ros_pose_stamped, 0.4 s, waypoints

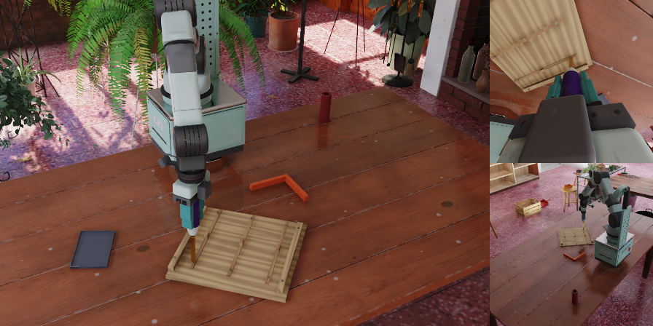R 471 -231 159, 0 -1 -100, 56 -83 1, 35. Camera 1553 -698 1068, -73 42 -54, 48 88 2
pose: {position: {x: 0.4706, y: -0.2313, z: 0.1591}, orientation: {x: 0.957, y: 0.291, z: 0.000, w: 0.006}}
gripper: {position: 0.0354}

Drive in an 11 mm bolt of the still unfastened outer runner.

pose: {position: {x: 0.4700, y: -0.2305, z: 0.1550}, orientation: {x: 0.957, y: 0.290, z: 0.002, w: 0.003}}
gripper: {position: 0.0255}
